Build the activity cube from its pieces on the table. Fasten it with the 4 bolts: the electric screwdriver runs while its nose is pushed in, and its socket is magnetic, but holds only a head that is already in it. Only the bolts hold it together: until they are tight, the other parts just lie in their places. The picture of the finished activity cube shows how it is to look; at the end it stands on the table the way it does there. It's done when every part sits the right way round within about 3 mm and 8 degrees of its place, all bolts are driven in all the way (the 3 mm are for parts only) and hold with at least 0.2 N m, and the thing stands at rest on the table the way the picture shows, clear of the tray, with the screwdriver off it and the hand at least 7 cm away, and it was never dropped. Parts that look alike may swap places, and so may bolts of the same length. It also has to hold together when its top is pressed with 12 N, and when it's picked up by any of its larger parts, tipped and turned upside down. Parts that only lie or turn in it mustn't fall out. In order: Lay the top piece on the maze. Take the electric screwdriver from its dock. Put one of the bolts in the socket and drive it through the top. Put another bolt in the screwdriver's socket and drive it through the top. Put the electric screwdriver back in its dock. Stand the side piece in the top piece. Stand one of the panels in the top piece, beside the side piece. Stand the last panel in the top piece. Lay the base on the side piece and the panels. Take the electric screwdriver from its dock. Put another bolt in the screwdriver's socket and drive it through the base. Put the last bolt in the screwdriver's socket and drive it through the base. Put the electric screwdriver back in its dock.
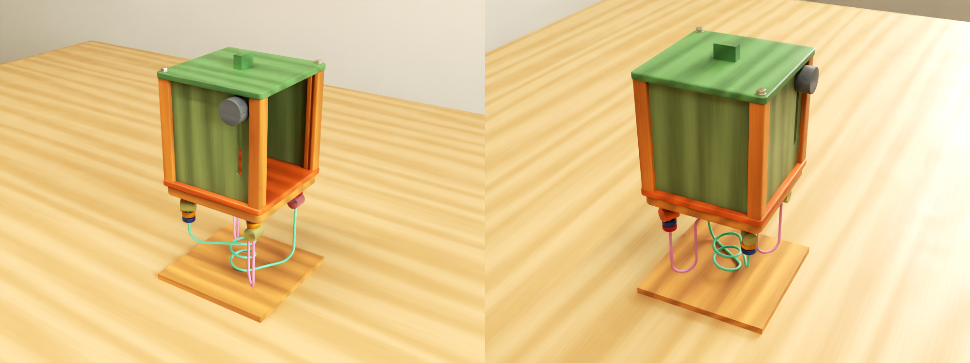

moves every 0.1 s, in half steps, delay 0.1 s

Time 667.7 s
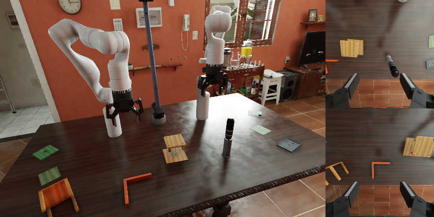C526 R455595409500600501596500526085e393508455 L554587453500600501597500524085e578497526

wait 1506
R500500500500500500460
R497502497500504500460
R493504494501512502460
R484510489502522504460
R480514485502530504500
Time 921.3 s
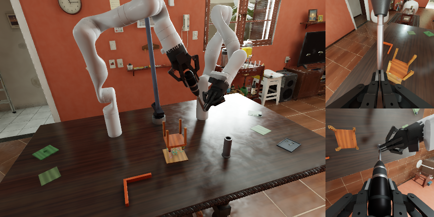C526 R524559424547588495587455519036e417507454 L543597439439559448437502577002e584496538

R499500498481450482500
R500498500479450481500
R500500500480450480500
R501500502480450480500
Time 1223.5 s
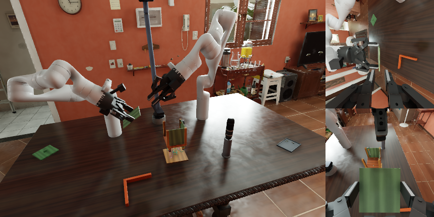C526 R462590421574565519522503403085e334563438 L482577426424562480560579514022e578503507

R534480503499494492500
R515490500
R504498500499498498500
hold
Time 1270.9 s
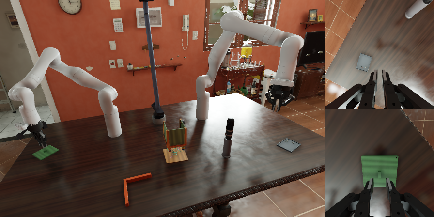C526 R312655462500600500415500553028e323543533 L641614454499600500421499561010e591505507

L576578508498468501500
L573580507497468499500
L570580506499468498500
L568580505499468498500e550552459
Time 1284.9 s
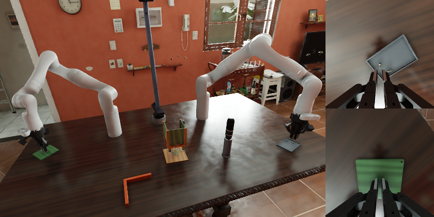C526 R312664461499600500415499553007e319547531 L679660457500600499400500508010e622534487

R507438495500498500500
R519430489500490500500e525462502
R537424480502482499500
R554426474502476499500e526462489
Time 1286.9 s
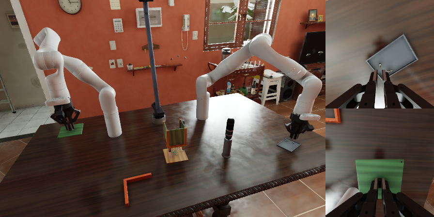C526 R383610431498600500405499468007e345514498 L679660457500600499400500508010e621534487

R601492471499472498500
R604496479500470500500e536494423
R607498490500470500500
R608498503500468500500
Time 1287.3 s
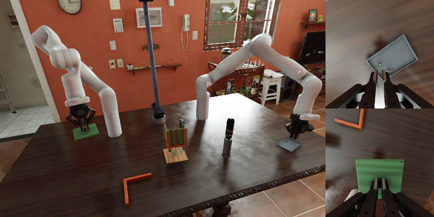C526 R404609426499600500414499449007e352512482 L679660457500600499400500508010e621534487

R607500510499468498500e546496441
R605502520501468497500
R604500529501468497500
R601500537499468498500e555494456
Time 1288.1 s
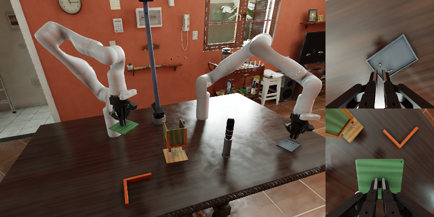C526 R445609435499600500443499418007e376510459 L679660457500600499400500508010e621534487

R604492529499466498500e580512448
R604492523499464498500
R605494515501462497500
R606492508499462498500e596530445
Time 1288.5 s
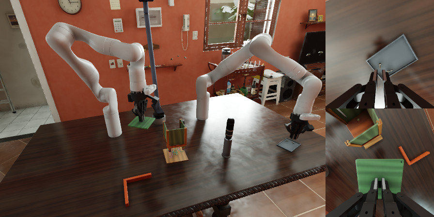C526 R470608442499600500469500405007e393512448 L679660457500600499400500508010e621534487

R606490504500462500500
R606488504500460500500
R606490502499460498500
R592498501499466498500e587536475
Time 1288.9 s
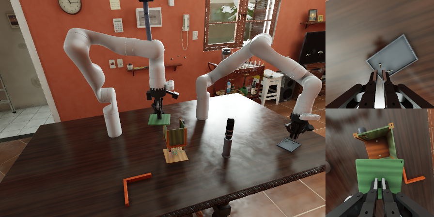C526 R492606444499600501497501400007e414519437 L679660457500600499400500508010e621534487

R568512501499474498500
R539528500499486498500
R518532501499494498500
R504526500
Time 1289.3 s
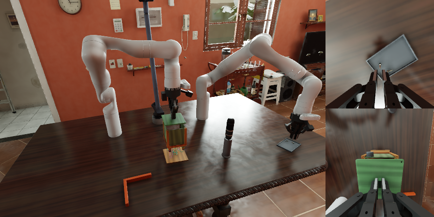C526 R507608444500600501517501401007e429526433 L679660457500600499400500508010e621534487

hold
R497502499
hold
hold
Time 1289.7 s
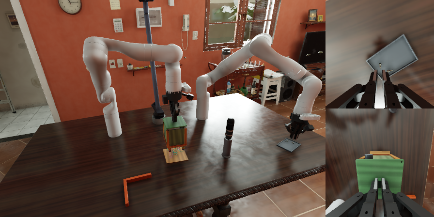C526 R507611444500600500517500402007e429527432 L679660457500600499400500508010e622534487

hold
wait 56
R500504500
R501512502499500498500
R501516502
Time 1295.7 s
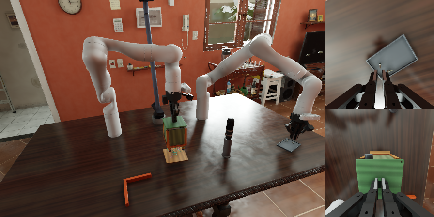C526 R507612444500600500517500401007e429526432 L679660457500600499400500508010e622534487

R500512500
R500508500
R500508500
hold
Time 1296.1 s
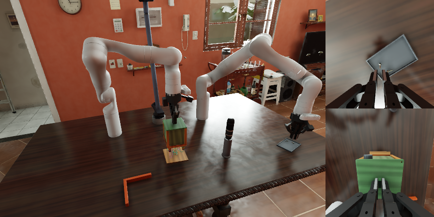C526 R507614444501600500517500401007e429527432 L679660457499600499400500508010e622534487

R500504500
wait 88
R500504500499500498521
Re499506494
R500504500500500500500
hold
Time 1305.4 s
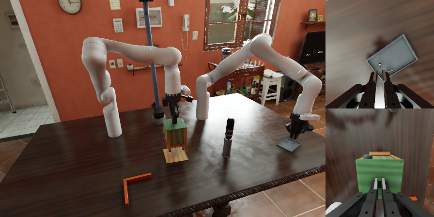C526 R507615444501600500517499401012e429527432 L679660457499600499400500508010e622534487

hold
hold
hold
R500490500
R498474501
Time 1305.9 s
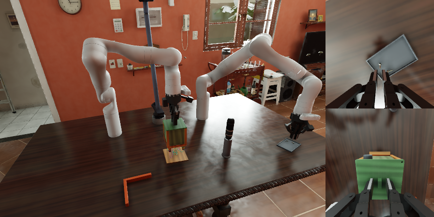C526 R507615444501600500517500401028e429527431 L679660457499600499400500508010e622534487

R500454500
R501442497500500500530e497486514
R510442498497490499500
R522454501497478499500
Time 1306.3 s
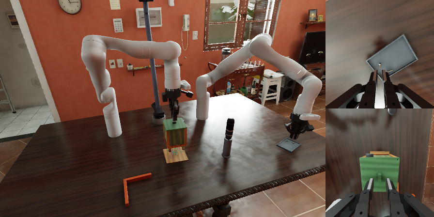C526 R507607444502600500517499401028e428525434 L679660457499600499400500508010e622534487

R534474503495464498500
R542492501494454496500
R548502501492448497500e538526488
R549502498492448497500
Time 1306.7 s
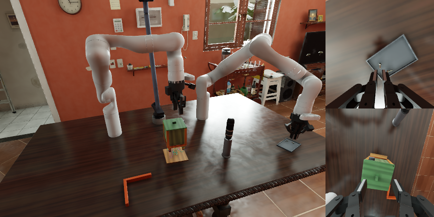C526 R513600445504600497540496408058e432525434 L679660457500600499400500508010e621534487

R550502500491448495500
R550502500491446495500
R551504502489446496500e537524495
R550504500490448498500
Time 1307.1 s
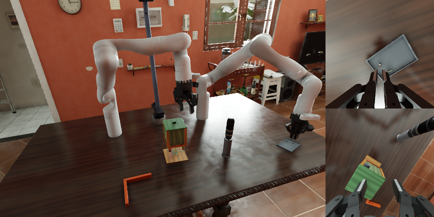C526 R522600444508599494568490427058e440530433 L679660457500600499400500508010e621534487

R550502500488448498500
R549502498488448497500
R548502501488448497500e533520501
R548502499486448497500
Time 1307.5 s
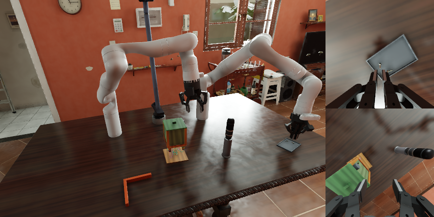C526 R533601444513599491592484464058e448535432 L679660457500600499400500508010e621534487

R550502500487448499500
R553504501487448499500
R550506500485448500500e535522506
R548502501482448499500
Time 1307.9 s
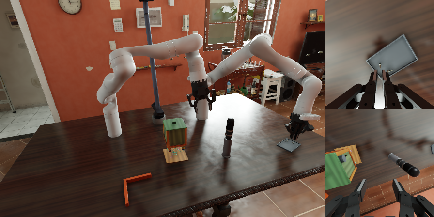C526 R544602444518598488598482503058e456539433 L679660457500600499400500508010e622534487

R548502501483450501500
R548500501483450501500
R549502503483450501500
R548504501481450502500e531518511
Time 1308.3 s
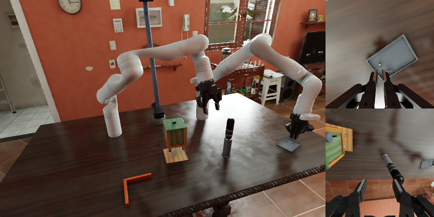C526 R554602444523596484590486541058e463543436 L679660457500600499400500508010e622534487

R548504499481450502500
R547502503481452502500
R544506501483460501500
R539518498487468501500
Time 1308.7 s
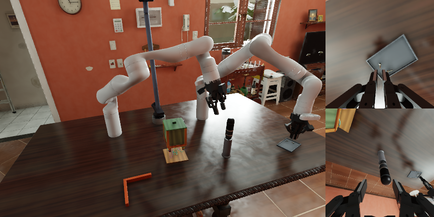C526 R563603443528594481569495572058e469546439 L679660457500600499400500508010e622534487

R529528492492482501500
R521532493497492499500e515526494
R513526494
hold
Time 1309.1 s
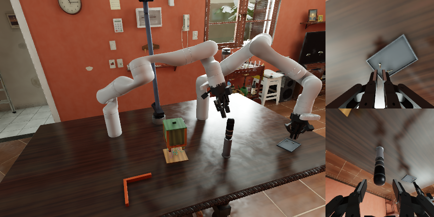C526 R570608443530593480557500582058e473550439 L679660457500600499400500508010e622534487

hold
hold
hold
hold
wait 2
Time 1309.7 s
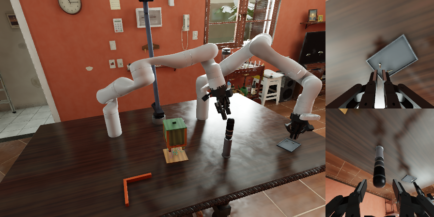C526 R571609442530593480557500582058e473551439 L679660457500600499400500508010e622534487

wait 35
R500502500
R504510498
R508522494
R511532491501500502500
R513536490
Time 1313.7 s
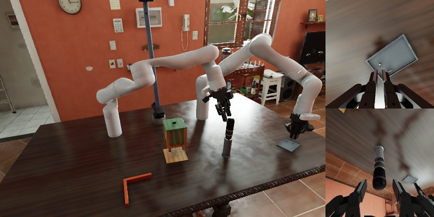C526 R572613441530593480557500582058e474553438 L679660457500600499400500508010e622534487

R514538492
R511542491
R511536491
R510530493
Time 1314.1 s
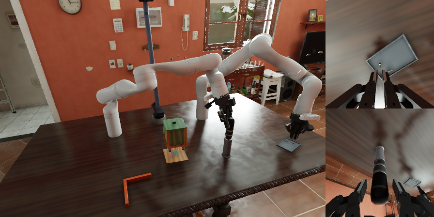C526 R574621439529593480557500582058e476557438 L679660457500600499400500508010e622534487

R508524494e509520496
R505516496
R503506497
hold
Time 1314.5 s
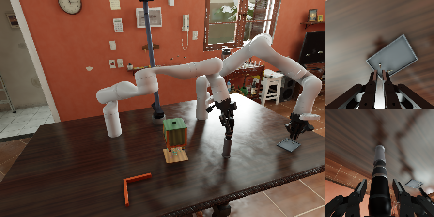C526 R576625438530593480557500582058e477560437 L679660457500600499400500508010e622534487

hold
R500500500500500500460
R500500500500500500460
R500500500500500500460
hold
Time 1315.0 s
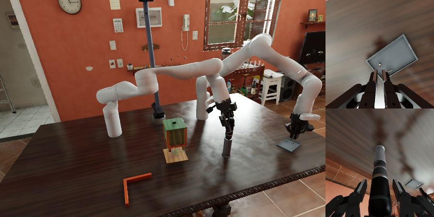C526 R576625438530593480557500582057e477561437 L679660457499600499400500508010e622534487

R500498500500500500460
hold
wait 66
L499502498
L498508490
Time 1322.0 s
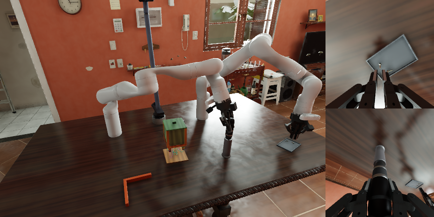C526 R576625438530593480557500582036e477561437 L679660457499600499400500508010e622534487

L498514479500498500500
L497522477
L497526484
L499526492
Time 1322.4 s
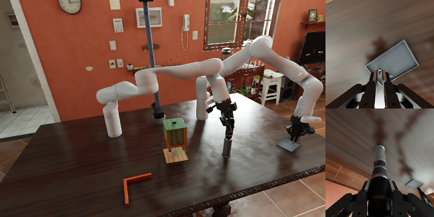C526 R576625438530593480557500582036e477561437 L678663454500600499400500507010e622536485

L498520494
L502508499
hold
L500506500500500500495
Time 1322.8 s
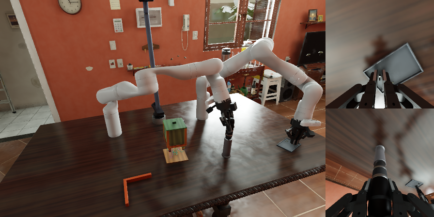C526 R576625438530593480557500582036e477561437 L678667453500600499400500507010e623539483

hold
hold
hold
hold
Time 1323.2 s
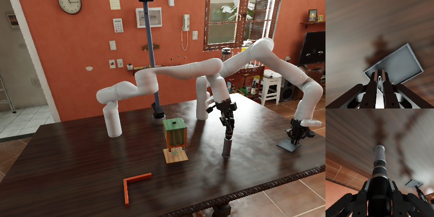C526 R576625438530593480557500582036e477561437 L678667453500600499400500507006e623539483

L491502500
L482500499
L472500497
L473500494
L477502493
